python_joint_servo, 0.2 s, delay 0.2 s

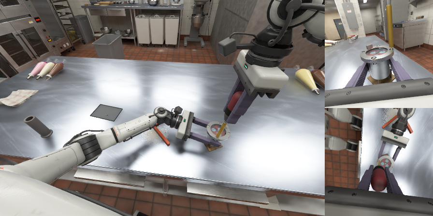R joints 103 26 -85 93 -77 100 -31, 452 -93 236, 0 0 -100, 99 17 0, 36. L joints 39 18 -53 70 -58 52 -88, 491 -107 58, 0 -98 -17, -100 0 0, 66. Torso joints 304. Base. Head 18 45. Camera 147 25 515, 67 22 -71, 31 -95 0
right.servo_j([1.803, 0.461, -1.478, 1.631, -1.344, 1.751, -0.543])
right.gripper.move(0.036)
left.servo_j([0.684, 0.307, -0.932, 1.214, -1.020, 0.914, -1.536])
left.gripper.move(0.066)
torso.move(0.304)
base.move(0.000, 0.000, 0.000)
head.move(0.315, 0.786)

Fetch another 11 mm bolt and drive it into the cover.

right.servo_j([1.792, 0.463, -1.484, 1.637, -1.354, 1.741, -0.542])
right.gripper.move(0.026)
left.gripper.move(0.056)
